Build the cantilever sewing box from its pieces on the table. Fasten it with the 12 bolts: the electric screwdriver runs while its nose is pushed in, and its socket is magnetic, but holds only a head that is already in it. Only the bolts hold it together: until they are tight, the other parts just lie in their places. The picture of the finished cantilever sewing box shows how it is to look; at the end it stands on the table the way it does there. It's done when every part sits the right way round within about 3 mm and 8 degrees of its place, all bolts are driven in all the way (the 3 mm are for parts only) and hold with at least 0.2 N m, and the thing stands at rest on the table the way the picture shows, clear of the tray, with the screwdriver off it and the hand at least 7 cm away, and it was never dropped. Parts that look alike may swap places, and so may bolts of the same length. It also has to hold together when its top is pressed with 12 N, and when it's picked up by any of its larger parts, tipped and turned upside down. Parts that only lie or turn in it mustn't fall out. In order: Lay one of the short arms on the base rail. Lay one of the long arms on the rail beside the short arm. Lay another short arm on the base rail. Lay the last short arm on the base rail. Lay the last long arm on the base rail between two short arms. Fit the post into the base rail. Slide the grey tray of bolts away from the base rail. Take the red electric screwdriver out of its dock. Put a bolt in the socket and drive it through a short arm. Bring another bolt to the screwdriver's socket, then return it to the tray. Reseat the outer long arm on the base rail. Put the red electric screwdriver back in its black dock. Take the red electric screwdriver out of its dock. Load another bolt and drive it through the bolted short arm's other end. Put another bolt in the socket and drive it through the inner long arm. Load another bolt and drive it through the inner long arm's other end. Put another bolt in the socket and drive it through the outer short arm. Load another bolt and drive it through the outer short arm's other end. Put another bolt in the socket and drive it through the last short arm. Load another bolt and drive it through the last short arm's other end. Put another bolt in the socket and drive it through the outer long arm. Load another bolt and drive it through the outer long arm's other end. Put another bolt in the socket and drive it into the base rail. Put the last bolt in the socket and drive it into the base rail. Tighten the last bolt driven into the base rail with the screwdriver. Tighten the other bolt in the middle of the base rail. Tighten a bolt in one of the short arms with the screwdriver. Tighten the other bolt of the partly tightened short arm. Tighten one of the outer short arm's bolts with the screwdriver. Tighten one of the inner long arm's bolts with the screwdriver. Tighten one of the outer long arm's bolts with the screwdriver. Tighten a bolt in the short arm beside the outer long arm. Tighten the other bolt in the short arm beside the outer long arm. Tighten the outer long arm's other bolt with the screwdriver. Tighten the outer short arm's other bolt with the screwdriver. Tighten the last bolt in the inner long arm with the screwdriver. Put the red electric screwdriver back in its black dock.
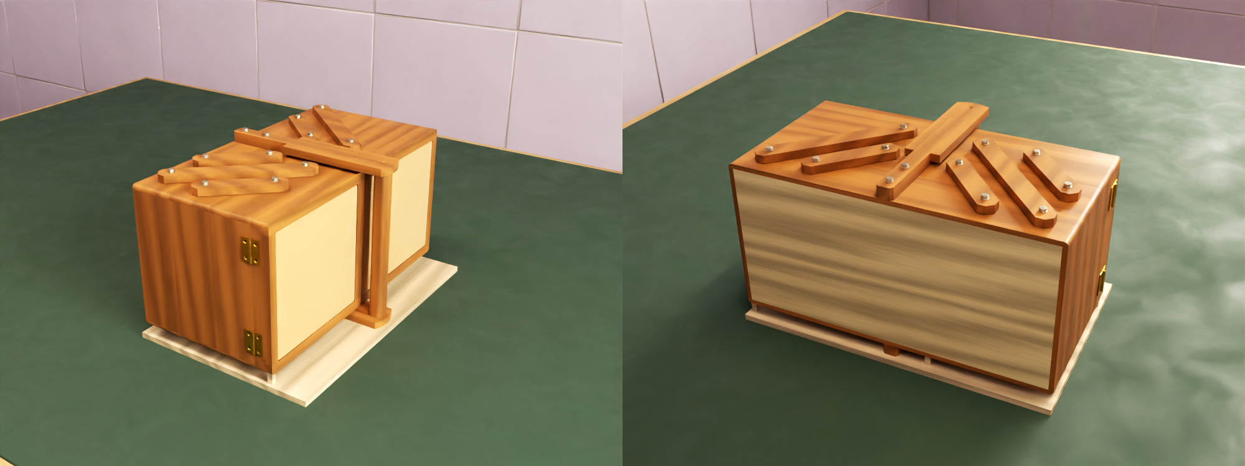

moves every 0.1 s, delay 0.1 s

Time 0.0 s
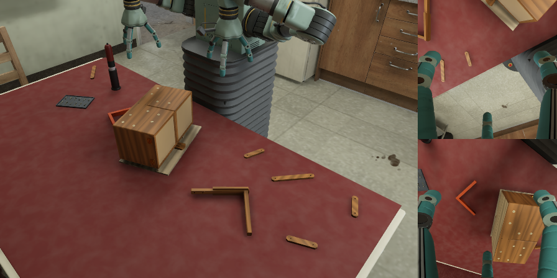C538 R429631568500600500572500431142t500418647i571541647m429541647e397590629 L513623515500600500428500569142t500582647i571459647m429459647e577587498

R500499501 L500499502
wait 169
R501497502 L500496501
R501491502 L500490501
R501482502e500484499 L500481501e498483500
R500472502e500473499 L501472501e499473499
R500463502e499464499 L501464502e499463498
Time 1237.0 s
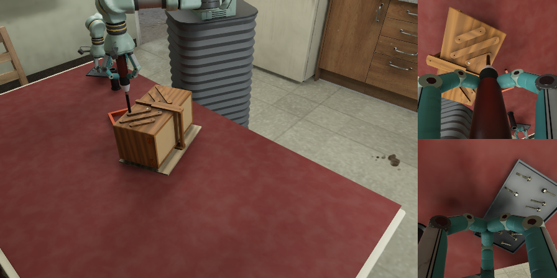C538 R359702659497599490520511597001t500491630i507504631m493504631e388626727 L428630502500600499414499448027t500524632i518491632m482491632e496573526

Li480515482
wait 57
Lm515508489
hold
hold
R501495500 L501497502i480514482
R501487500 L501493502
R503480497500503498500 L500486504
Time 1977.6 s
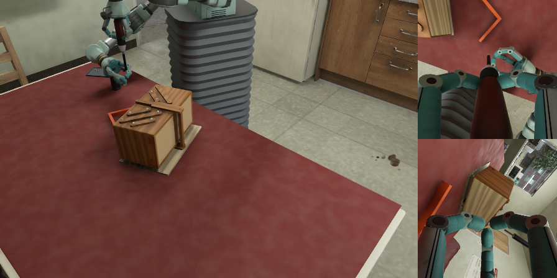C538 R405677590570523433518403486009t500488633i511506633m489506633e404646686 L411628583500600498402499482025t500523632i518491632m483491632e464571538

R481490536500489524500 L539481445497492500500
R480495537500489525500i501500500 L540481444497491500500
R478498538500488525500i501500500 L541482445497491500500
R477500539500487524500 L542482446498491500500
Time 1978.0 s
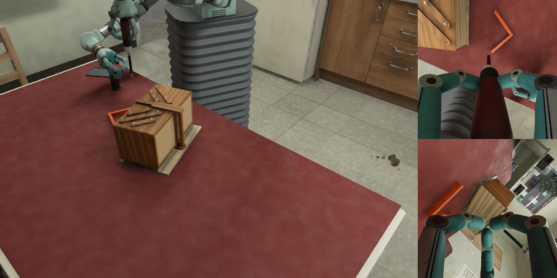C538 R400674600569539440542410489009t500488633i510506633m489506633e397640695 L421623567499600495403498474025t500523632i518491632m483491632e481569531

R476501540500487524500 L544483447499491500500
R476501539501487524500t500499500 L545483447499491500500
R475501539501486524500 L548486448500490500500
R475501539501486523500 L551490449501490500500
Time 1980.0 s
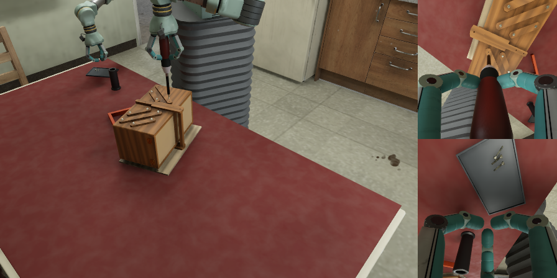C538 R358688663513599492587492548012t500486633i512507633m488507633e384612727 L461623523500600498414500449025t500522632i518491632m483492632e530583524

R483505527505489510500
hold
R496500508
hold
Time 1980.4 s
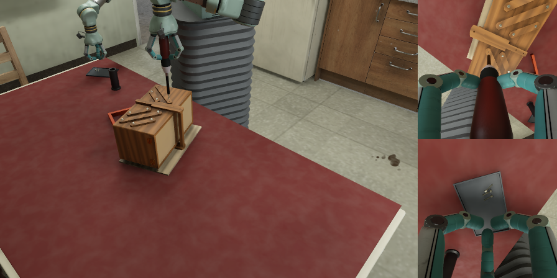C538 R351691673501600500580499559012t500486633i512507633m488507633e385610731 L461623523500600498414500449025t500522632i518491632m483492632e530583524

R500499502500500501500
hold
hold
hold
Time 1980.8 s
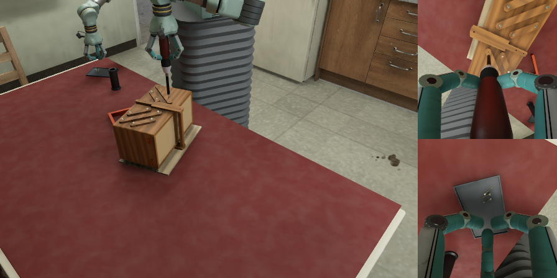C538 R351691673500600500580500560012t500486633i512507633m488507633e385610732 L461623523500600498414500449025t500522632i518491632m483492632e530583524

hold
hold
hold
hold
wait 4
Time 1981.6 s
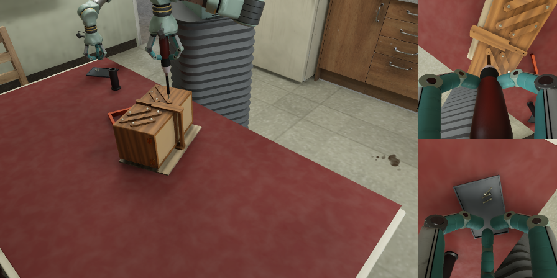C538 R351691673500600500580500560012t500486633i512507633m488507633e385610732 L461623523500600498414500449025t500522632i518491632m483492632e530583524

hold
hold
hold
hold
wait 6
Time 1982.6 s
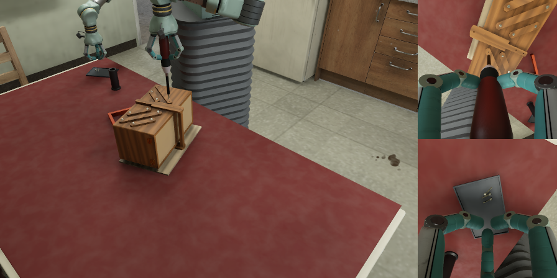C538 R351691673500600500580500560012t500486633i512507633m488507633e385610732 L461623523500600498414500449025t500522632i518491632m483492632e530583524

L501498501
L501499499
L502500497m516508488
L502501497
L501502498
hold
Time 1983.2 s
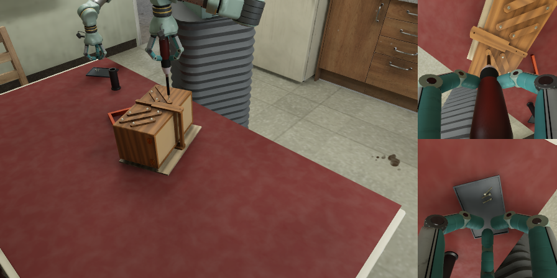C538 R351691673500600500580500560012t500486633i512507633m488507633e385610732 L461624522500600498414500449025t500522632i518491632m483491632e530583524

L500501500
L501500501
L501500501
L501500502
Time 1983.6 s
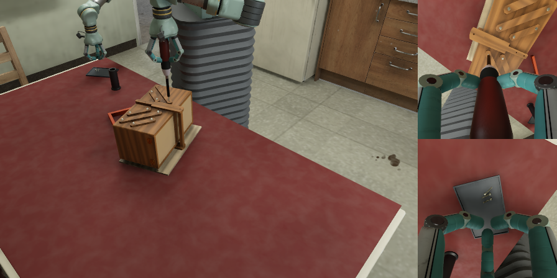C538 R351691673500600500580500560012t500486633i512507633m488507633e385610732 L461625521500600498414500449025t500522632i518491632m483491632e530583524

L501500501
L501501501
hold
L501500501
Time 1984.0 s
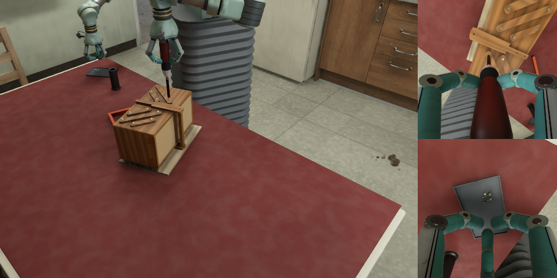C538 R351691673500600500580500560012t500486633i512507633m488507633e385610732 L461626521501600498414500449025t500522632i518491632m483491632e530584524

L501500502
L501500502
L501500502
L501500502
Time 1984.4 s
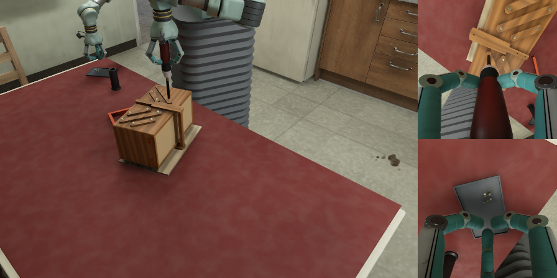C538 R351691673500600500580500560012t500486633i512507633m488507633e385610732 L461627521500600498414500449025t500522632i518491632m483491632e530584524

hold
L501500502
hold
L501500502
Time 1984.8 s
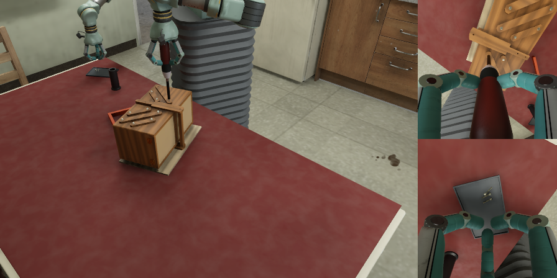C538 R351691673500600500580500560012t500486633i512507633m488507633e385610732 L461628521500600498414500449025t500522632i518491632m483491632e530584524

hold
L501500501
hold
hold
L501497502
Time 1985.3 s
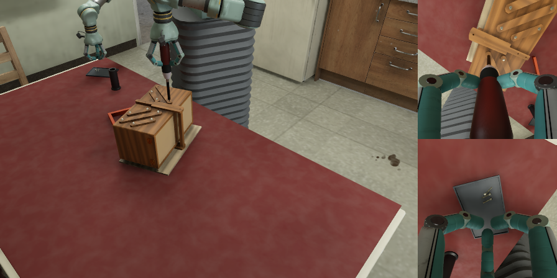C538 R351691673500600500580500560012t500486633i512507633m488507633e385610732 L462628521500600498414499449025t500522632i518491632m483491631e531585524

hold
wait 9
L501498502
L501498503
L500498504
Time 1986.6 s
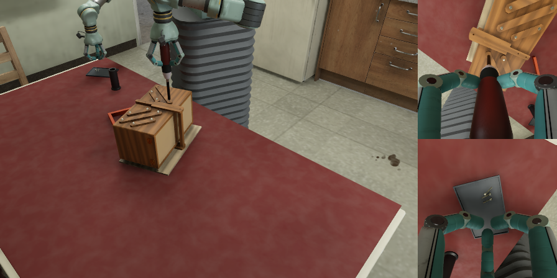C538 R351691673500600500580500560012t500486633i512507633m488507633e385610732 L462628522500600498414499449025t500522632i518491632m483491632e531585524

L499498503
L498498502
hold
L499498500
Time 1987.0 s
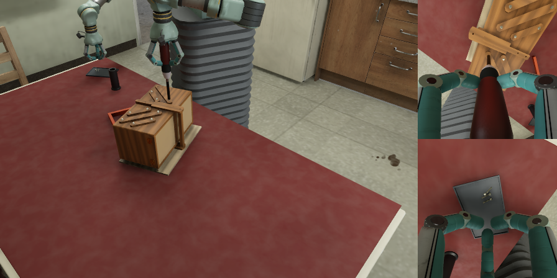C538 R351691673500600500580500560012t500486633i512507633m488507633e385610732 L461628522501600498414499449025t500522632i518491632m483491631e530584524

L501498499
L502498499
L503498500
L503498501
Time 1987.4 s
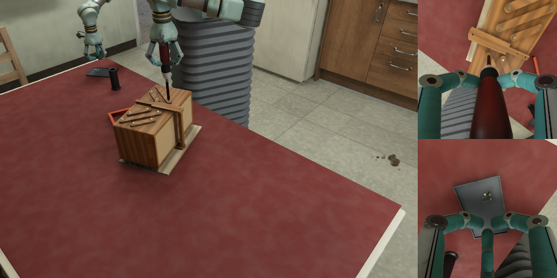C538 R351691673500600500580500560012t500486633i512507633m488507633e385610731 L461628521501600498414500449025t500522632i518491632m483491631e530584524

L503498503
hold
L500498504
hold
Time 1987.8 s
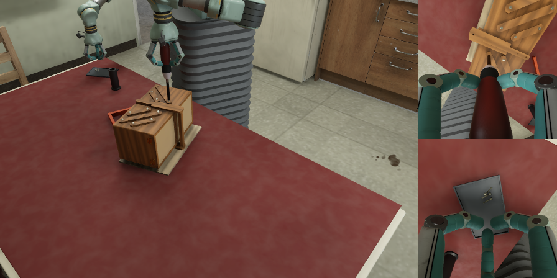C538 R351691673500600500580500560012t500486633i512507633m488507633e385610731 L462628522500600498414499449025t500522632i518491632m483491632e531585524

L499498502
hold
L500498500
hold
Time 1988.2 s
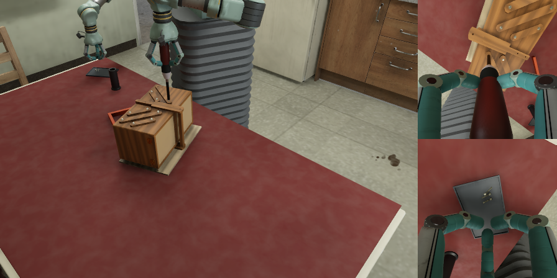C538 R351691673500600500580500560012t500486633i512507633m488507633e385610732 L461628522500600498414499449025t500522632i518491632m483491632e530585524

L501498500m515509488
hold
L501498502
hold
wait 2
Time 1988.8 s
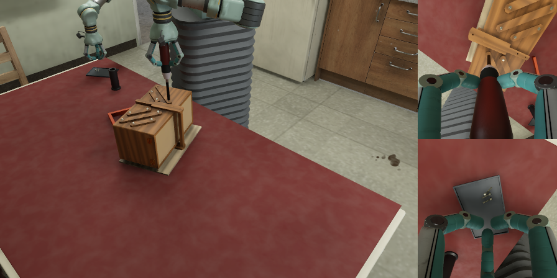C538 R351691673500600500580500560012t500486633i512507633m488507633e385610731 L461628522500600498414499449025t500523632i518491632m483492631e530584524

hold
hold
hold
hold
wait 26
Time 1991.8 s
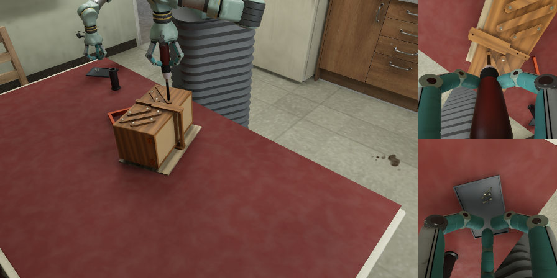C538 R351691673500600500580500560012t500486633i512507633m488507633e385610731 L461628522500600498414499449025t500523632i518491632m483492631e530584524

hold
hold
hold
hold
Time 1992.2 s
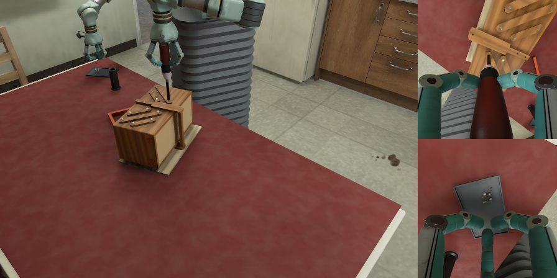C538 R351691673500600500580500560012t500486633i512507633m488507633e385610731 L461628522500600498414499449025t500523632i518491632m483492631e530584524

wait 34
R501500502
R499507504500501500500 L501499502
R497516507500502500500
R495528510500504500500 L501501502t500485489
R494538512500505500500 L501502502
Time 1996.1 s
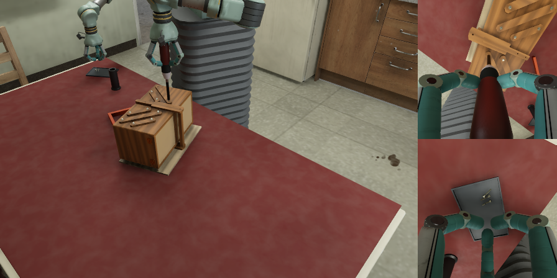C538 R351693674500600500581500559012t500486633i512507633m488507633e385611731 L461628522500600498414499449025t500523632i518491632m483492631e530584524

R494540510 L501503501m515508489
R496538507 L501504501
R498528504t500502499i497498498m503498498
R500518502500501501500t500504497i494496496m506497496
